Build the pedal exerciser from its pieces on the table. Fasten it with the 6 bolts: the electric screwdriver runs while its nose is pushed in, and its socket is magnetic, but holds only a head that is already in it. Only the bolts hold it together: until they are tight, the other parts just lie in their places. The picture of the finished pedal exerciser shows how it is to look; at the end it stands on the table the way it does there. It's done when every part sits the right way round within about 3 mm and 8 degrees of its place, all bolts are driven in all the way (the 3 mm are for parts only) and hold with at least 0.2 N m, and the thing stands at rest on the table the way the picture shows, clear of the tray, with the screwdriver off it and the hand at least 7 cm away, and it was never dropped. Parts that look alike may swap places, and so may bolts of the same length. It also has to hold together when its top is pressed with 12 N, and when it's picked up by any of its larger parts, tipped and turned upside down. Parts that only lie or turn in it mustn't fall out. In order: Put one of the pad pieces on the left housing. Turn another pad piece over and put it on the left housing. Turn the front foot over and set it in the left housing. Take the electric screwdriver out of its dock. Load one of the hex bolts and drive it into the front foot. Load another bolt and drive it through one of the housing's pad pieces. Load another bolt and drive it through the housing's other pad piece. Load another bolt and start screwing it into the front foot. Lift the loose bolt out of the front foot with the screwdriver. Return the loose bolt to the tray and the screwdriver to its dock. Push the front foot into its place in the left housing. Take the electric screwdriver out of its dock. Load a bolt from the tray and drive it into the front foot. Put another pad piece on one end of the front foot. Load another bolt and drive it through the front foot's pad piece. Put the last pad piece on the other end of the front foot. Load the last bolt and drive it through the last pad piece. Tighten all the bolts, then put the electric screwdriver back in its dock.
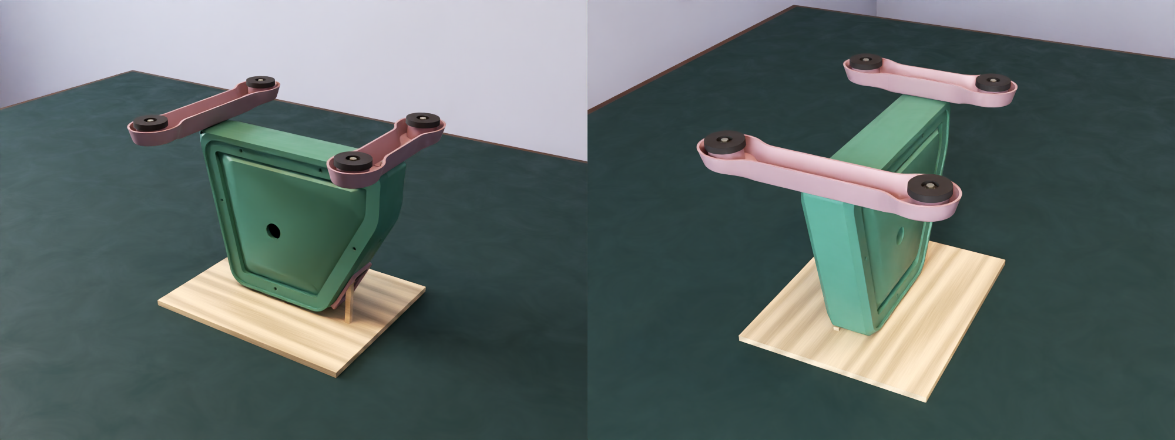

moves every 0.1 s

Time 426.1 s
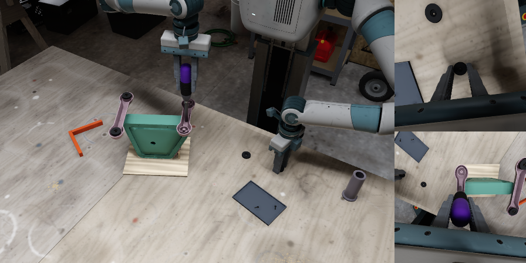C544 R494664468499600500402499519033e437616528 L574742456500600500570500571031e653654433

hold
hold
hold
hold
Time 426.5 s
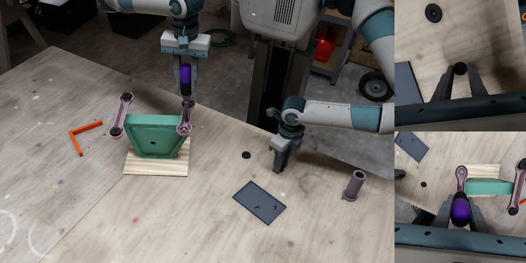C544 R494664468499600499402499519033e437616528 L574742456500600500570500571031e653654433

hold
hold
hold
hold
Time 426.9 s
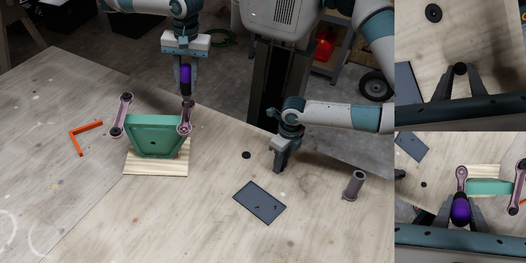C544 R494664468499600499402499519033e437616528 L574742456500600500570500571031e653654433

hold
hold
hold
hold
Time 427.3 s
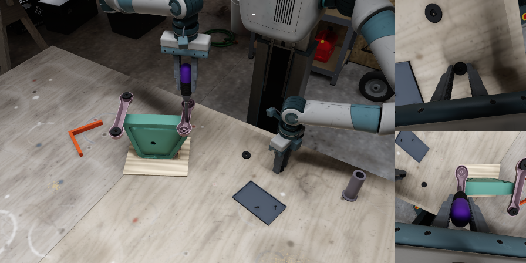C544 R494664468499600499402500519033e437617528 L574742456500600500570500571031e653654433

hold
hold
hold
hold
